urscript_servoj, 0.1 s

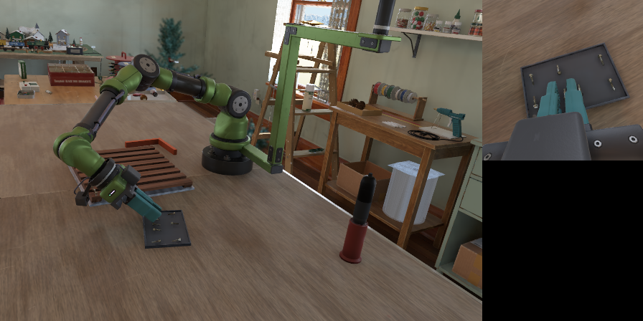R joints -2 70 48 66 -38 104 -154, 341 292 38, -71 26 -66, 35 94 -1, 12. Camera 584 1042 476, -49 -80 -36, -87 48 11
servoj([-0.0294, 1.2279, 0.8295, 1.1545, -0.6621, 1.8120, -2.6901])
rq_move(222)

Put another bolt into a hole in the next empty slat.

servoj([-0.0303, 1.2322, 0.8279, 1.1538, -0.6623, 1.8074, -2.6900])
